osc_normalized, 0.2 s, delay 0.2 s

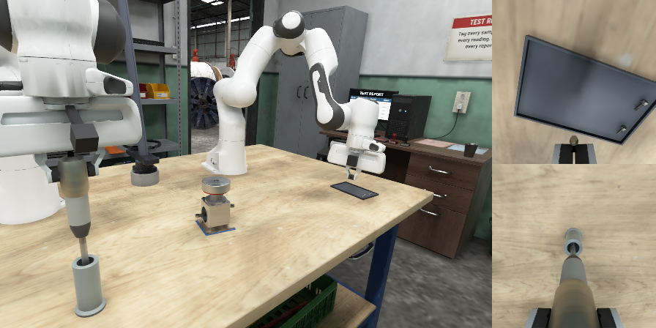R 532 -321 246, 0 0 -100, 0 -100 0, 37. L 506 582 60, 0 -11 -99, 98 22 -3, 2. Camera 1004 -402 389, -71 64 -28, 66 75 5

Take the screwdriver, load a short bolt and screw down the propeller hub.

[-0.029, 0.070, 0.149, 0.000, 0.000, 0.000, 0.31, -0.056, -0.166, 0.078, -0.131, 0.088, 0.302, 0.99]
